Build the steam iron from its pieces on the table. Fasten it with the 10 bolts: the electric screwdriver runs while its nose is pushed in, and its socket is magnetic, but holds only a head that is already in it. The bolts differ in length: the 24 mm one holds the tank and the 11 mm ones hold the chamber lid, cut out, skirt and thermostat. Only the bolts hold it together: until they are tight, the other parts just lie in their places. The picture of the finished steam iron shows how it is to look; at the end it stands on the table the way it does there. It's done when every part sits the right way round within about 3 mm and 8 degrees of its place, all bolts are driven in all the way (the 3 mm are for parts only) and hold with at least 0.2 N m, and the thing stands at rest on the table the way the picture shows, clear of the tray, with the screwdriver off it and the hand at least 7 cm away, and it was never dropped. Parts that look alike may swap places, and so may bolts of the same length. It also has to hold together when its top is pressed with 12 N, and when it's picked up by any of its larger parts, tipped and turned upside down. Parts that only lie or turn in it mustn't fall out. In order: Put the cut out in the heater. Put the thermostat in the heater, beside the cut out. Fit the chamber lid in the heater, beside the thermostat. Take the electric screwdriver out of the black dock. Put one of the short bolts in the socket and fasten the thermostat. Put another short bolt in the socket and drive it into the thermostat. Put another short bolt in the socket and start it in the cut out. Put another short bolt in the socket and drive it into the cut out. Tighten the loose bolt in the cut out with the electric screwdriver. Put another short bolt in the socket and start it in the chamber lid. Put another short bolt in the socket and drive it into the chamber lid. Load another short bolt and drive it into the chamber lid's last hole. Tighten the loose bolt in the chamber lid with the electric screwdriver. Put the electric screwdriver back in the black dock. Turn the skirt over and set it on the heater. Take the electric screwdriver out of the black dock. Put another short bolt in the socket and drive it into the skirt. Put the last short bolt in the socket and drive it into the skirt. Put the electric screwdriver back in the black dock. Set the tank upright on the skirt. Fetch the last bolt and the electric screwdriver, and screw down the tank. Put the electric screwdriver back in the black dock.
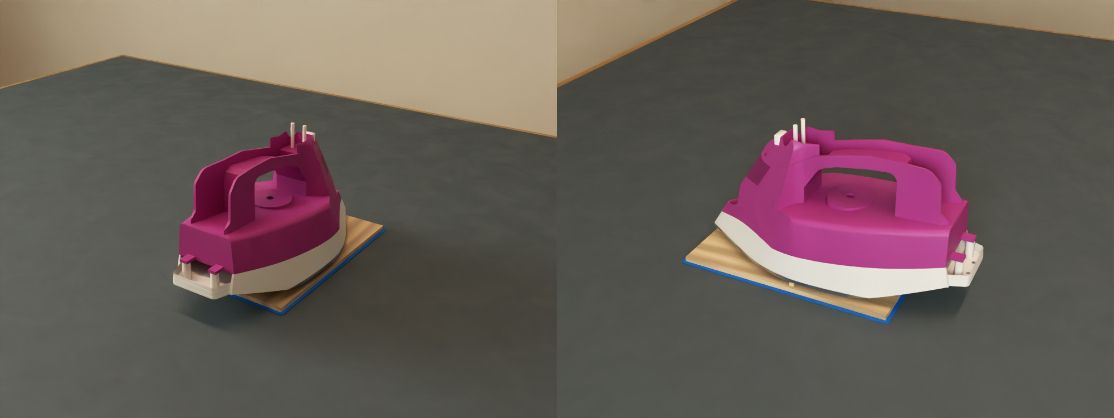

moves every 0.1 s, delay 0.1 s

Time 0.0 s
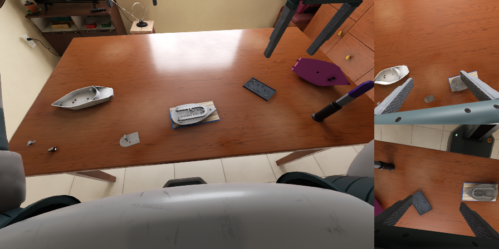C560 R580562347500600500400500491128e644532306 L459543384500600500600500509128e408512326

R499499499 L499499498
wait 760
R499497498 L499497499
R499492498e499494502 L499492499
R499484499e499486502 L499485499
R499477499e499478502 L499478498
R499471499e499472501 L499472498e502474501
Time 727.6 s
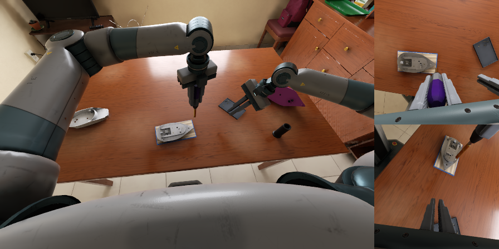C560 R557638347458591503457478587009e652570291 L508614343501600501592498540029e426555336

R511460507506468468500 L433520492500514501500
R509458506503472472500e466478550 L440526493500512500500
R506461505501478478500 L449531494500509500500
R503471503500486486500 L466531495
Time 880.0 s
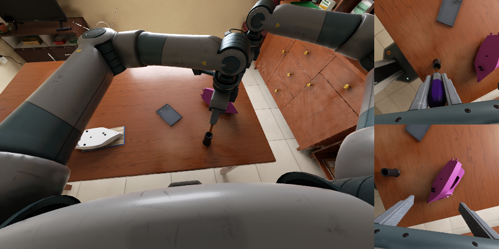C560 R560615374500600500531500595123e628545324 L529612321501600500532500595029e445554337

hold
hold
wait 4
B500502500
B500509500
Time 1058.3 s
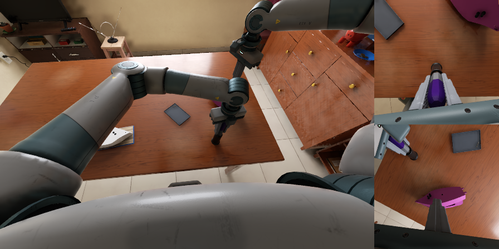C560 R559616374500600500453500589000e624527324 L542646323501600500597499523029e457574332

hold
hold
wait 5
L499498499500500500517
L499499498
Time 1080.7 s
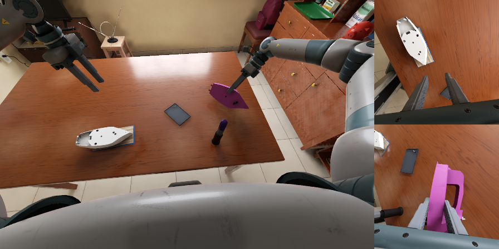C560 R564644389452586483556545570038e625555326 L410603356522597495497506600046e351552287

R448471478511482504500 L527507498480463475500
R443476476513479505500 L526507498477464476500
R442479475515475506500 L525506498474466476500
R442481475518471506500 L526505498471468477500
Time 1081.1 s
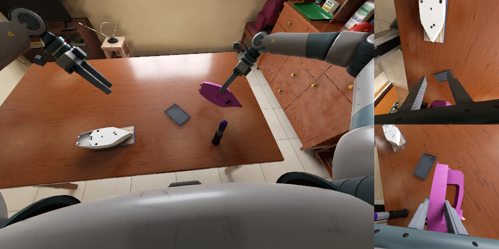C560 R548636382452587484538536585038e626550326 L419607356552585489462535585056e350559285

R442482475520467507500e485495510 L527505498469470478500
R443483476523464507500 L529506498467472479500e505524503
R444484476524462507500e481496513 L532508498466475479500
R446486477524461507500 L533511497470480482500
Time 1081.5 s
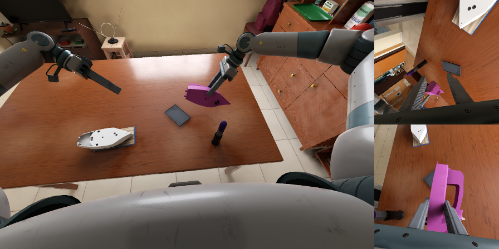C560 R528631375452587487500515599038e623549328 L429610355576563484451572549056e351566284

R446485478524461507500 L530509497478487487500
R446486477525461506500 L526509495486493492500
R444487476525461506500 L523509494
R443486475524463505500e466496518 L519507494
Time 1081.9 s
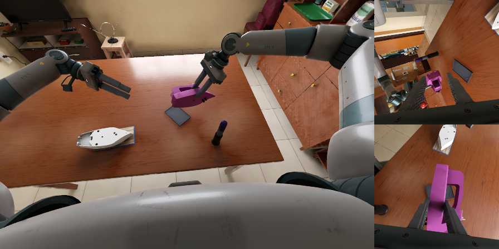C560 R510627367452587490456486589038e616548333 L438613354587546482458588521056e354574285

R441486475522465505500 L514505496
R441486475520468504500
R442487475518472503500
R443488475516476503500e453493517
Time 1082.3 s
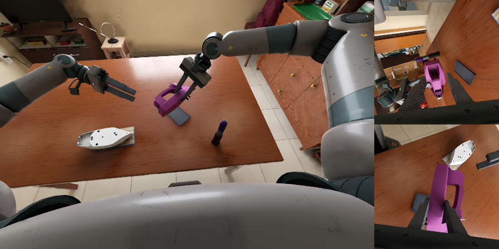C560 R490624360451587492427464558038e604547339 L442616354587545482458589520056e355576285

R444489475514480503500 Le499502502
R449490477511484502500 Le499503502
R457492480508488502500 Le499505503
R470493486505492501500e471498506
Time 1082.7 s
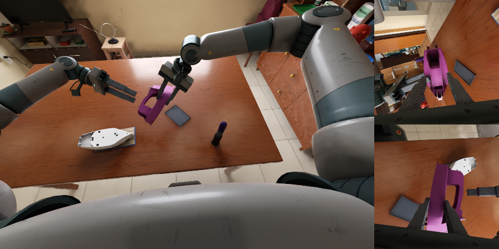C560 R471622352451587495417456533038e589545344 L442618353587545482458589520056e355577285

hold
R495495497
hold
R501499498500500501500
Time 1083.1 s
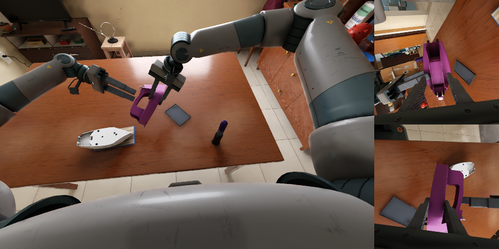C560 R465619350451587495415454527038e581542346 L443615354587545482458589520056e355576285

hold
R501499499
hold
hold
hold
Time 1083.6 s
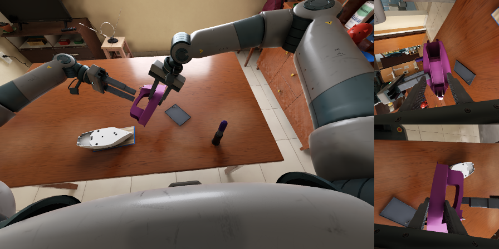C560 R465619350451587495415454527038e581542346 L442615354587545482458589520056e355576285

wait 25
L502499499
L506502497
L510505496
L513507495
L513507495
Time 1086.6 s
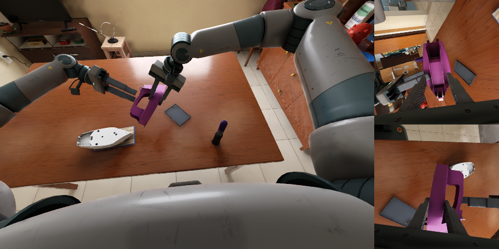C560 R465619350451587495415454527038e581542346 L444616353587545482458589520056e355576286

L513507496
L512505496
L512504497
L511504497
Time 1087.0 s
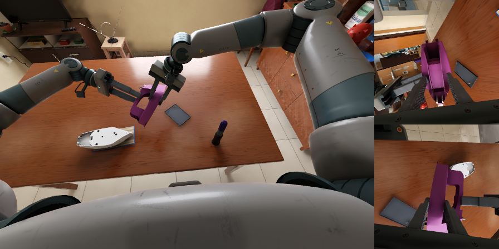C560 R465619350451587495415454527038e581542346 L448619352587545482458589520056e356578286

L511504497
L511504497
L509502497
hold
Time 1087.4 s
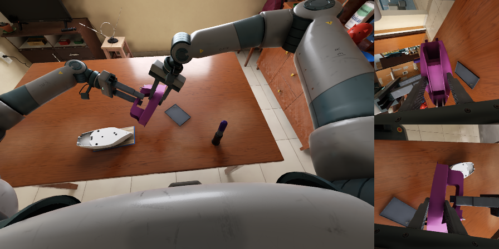C560 R465619350451587495415454527038e581542346 L451620351587545482458589520056e356579286

hold
L501499499
hold
hold
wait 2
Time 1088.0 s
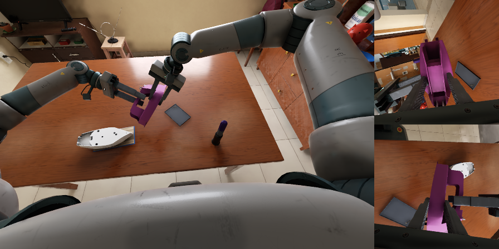C560 R465619350451587495415454527038e581542346 L452621351587545482458589520056e357579287

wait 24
L501499499500499500460
L501499499500499500460
L501499499500500500460
L502499499500500500465
hold
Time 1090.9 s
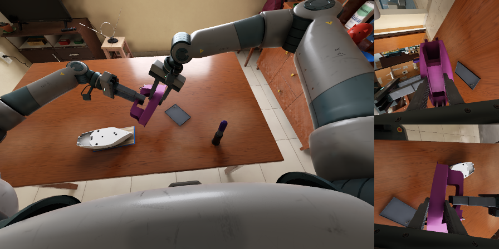C560 R465619350451587494415454527038e581542346 L452621351587545482458589520035e356579286

hold
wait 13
R500499499500500500515
R500499499500500501510
hold
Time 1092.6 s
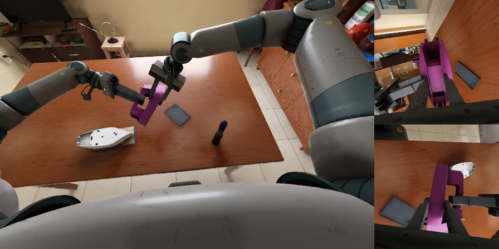C560 R465619350451587494415454527053e581542346 L452621351587545482458589520036e356579286

R502499498 L501497499
hold
hold
hold
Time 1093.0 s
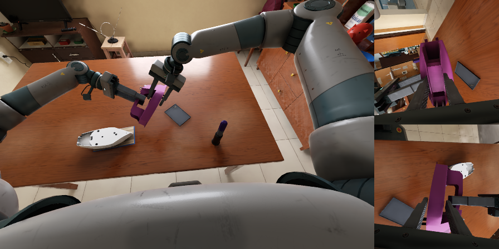C560 R465619350450587494416454527048e582543346 L452621351587546482458589520036e356579286

hold
hold
hold
hold
hold
hold
hold
hold
hold
R501499499
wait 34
R502498499
R506492500
R511483500
R517474502499503499500
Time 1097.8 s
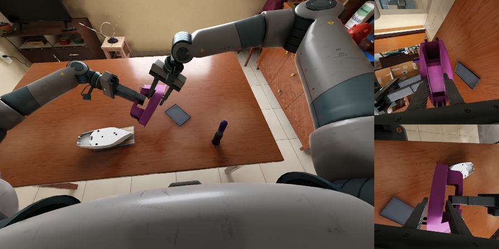C560 R466618350450587494416454527048e582542346 L452621351587545482458589520036e357579286

R521470504496508499500 L500498498501500500500
R522483512490518498500 L492499495503501502500
R522502520483529497500 L482500491505502504500
R517518524478537497500e506508499 L468501485510505508500
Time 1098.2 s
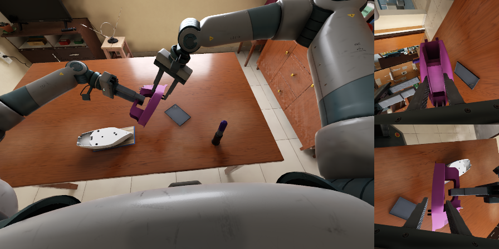C560 R472610353451587495419457540048e588538344 L451621350587547482457588522036e356579286

R513525524477541496462 L456502480514508511500
R509525519477543496500 L447504476520512517500
R507523516477543496500 L442506475524516521500
R506521513477543496500 L442508475526520525500
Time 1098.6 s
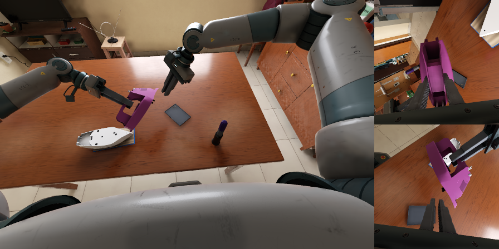C560 R476618360452588494447477582010e589540344 L436622344577562484448575541036e350573278

R505521513477543496500 L445508478526523527500e485473478
R504519511477543496500 L447508480524526529500
R504519510477543496500 L448507481522528529500
R504518509477543495500 L445509479519529529500
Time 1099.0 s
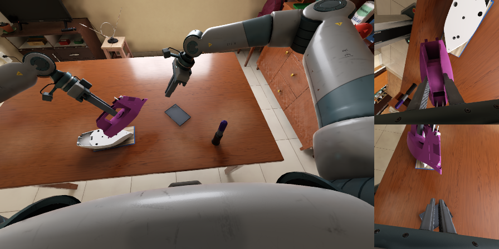C560 R478626365453588493494504600010e588542344 L417626337549587490445540573036e344564269

R504517509478543495500e489501502 L442511477516529529500
R503516508478544495500 L440513476513527527500e491490476
R504516508478544495500 L441516476509524524500
R503514509478544495500 L452518480506518519500
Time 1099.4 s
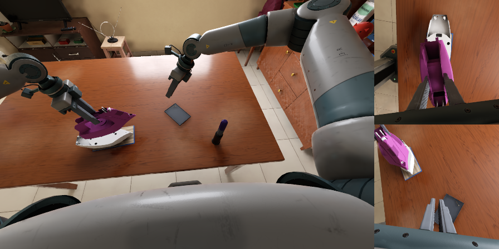C560 R479631368455589493543529586010e585542345 L397630330516599498465508593036e340559262

R504517508478543495500 L465524484503513514500
R504517508479543495500 L481523491502508508500
R504516508479544495500 L492519496
R503516508479544495500 L498515498
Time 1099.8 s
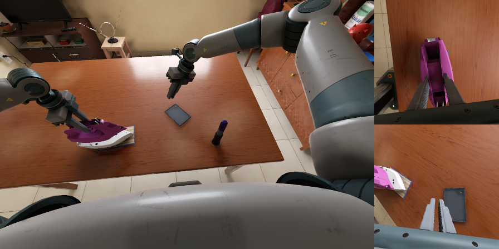C560 R480637371456590492579542544010e582542346 L386638326500600501479499598036e338559255

R503516508479544495500 L500513498
R503518509479544495500 L501510498
R503519509479544495500 L501506499
R503521509479544495500
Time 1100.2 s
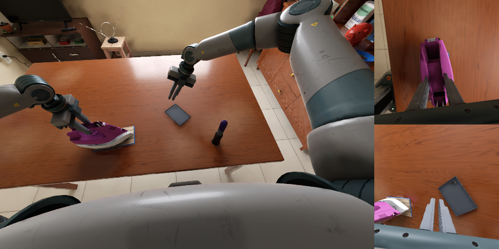C560 R480643374458590492590541489010e578543347 L385643325500600501479499598036e338560255

R503521510480544495500
R503524510480544494500
R504526510480544494500
R504531511480544494500
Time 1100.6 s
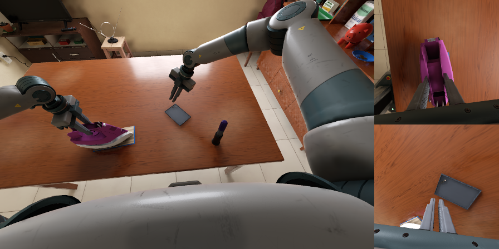C560 R481651378459591491573527437010e573545347 L385644325500600501479499598036e338561255

R503535512480543495500
R503536511483539495500
R502533508486532496500
R502526504492521497500e489525499
